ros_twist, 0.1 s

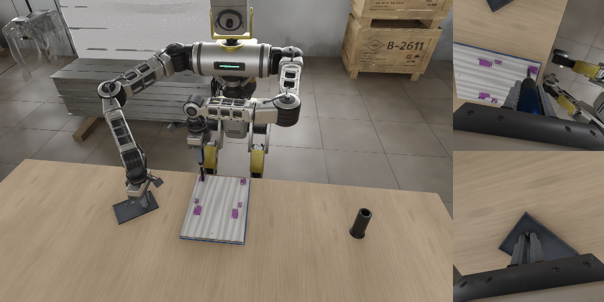R 496 -260 775, 0 0 -100, 100 1 0, 9. L 359 -74 907, 0 0 -100, -100 -4 0, 31. Base. Camera 1140 176 1590, -76 -15 -63, -17 99 -3

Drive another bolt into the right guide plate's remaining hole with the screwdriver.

right_twist: {linear: {x: 0.001, y: 0.001, z: 0.000}, angular: {x: -0.06, y: 0.07, z: 0.00}}
right_gripper: {position: 0.006}
left_twist: {linear: {x: 0.000, y: 0.000, z: 0.000}, angular: {x: 0.00, y: 0.00, z: 0.00}}
left_gripper: {position: 0.000}
cmd_vel: {linear: {x: 0.000, y: 0.000}, angular: {z: 0.00}}
